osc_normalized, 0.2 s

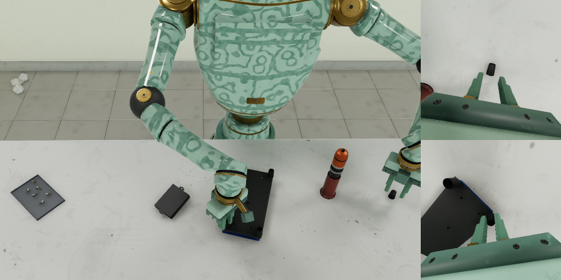R 540 -110 810, 2 -3 -100, 70 -71 3, 17. L 429 406 803, 4 1 -100, 59 81 4, 34. Base. Camera 1143 -168 1772, -69 2 -72, 1 100 1

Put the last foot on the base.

[0.000, 0.000, 0.000, 0.000, 0.000, 0.000, 1.00, 0.017, -0.007, -0.086, -0.024, 0.048, 0.001, 0.39, 0.000, 0.000, 0.000]
